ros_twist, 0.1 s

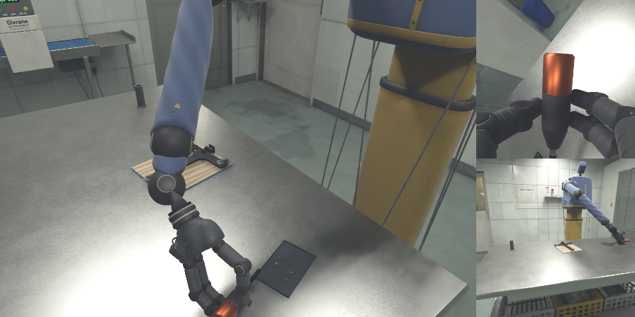R 858 209 95, -11 76 -64, 58 -47 -66, 28, tips 0 -26 176, 15 25 178, -15 25 178. Base. Camera 1064 524 669, -48 -69 -54, -82 57 0

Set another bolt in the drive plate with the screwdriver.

twist: {linear: {x: 0.005, y: 0.006, z: -0.002}, angular: {x: 0.05, y: -0.09, z: 0.05}}
gripper: {position: 0.014}
thumb: {thumb_x: 0.000, thumb_y: 0.000, thumb_z: 0.000}
index: {index_x: 0.000, index_y: 0.000, index_z: 0.000}
middle: {middle_x: 0.000, middle_y: 0.000, middle_z: 0.000}
cmd_vel: {linear: {x: 0.000, y: 0.000}, angular: {z: 0.00}}
